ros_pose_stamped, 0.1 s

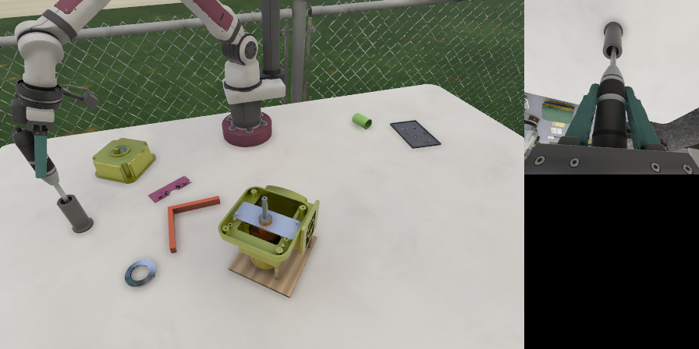R 303 -478 195, 13 -40 -91, 95 30 1, 36. Camera 866 -125 561, -74 15 -65, 22 97 -4
pose: {position: {x: 0.3030, y: -0.4784, z: 0.1951}, orientation: {x: 0.577, y: 0.788, z: -0.123, w: 0.175}}
gripper: {position: 0.0357}

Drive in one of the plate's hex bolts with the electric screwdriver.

pose: {position: {x: 0.3059, y: -0.4718, z: 0.2191}, orientation: {x: 0.567, y: 0.796, z: -0.121, w: 0.176}}
gripper: {position: 0.0257}
